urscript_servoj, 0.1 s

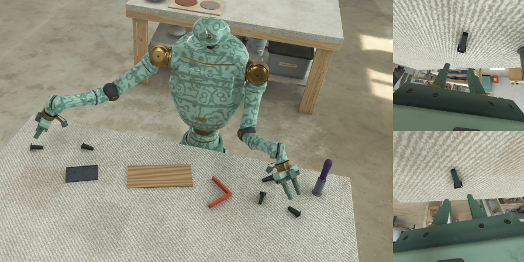R joints 36 44 22 59 33 -91 62, 457 -753 107, 17 -51 -84, 95 32 0, 42. L joints 25 -2 30 107 5 -88 37, 510 499 104, 50 53 -69, -73 68 1, 42. Torso joints 301. Base. Camera 1775 235 1441, -75 -12 -65, -21 97 7
servoj([0.6312, 0.7613, 0.3812, 1.0374, 0.5724, -1.5965, 1.0777]) # right
rq_move(158) # right
servoj([0.4323, -0.0347, 0.5199, 1.8741, 0.0860, -1.5438, 0.6520]) # left
rq_move(158) # left
set_torso([0.301])
set_base([0.000, 0.000, 0.0000])

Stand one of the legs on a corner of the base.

servoj([0.6463, 0.7130, 0.4850, 1.0879, 0.5157, -1.6304, 1.0276]) # right
servoj([0.4824, -0.1111, 0.5945, 1.9131, 0.0514, -1.5194, 0.5467]) # left
set_torso([0.274])
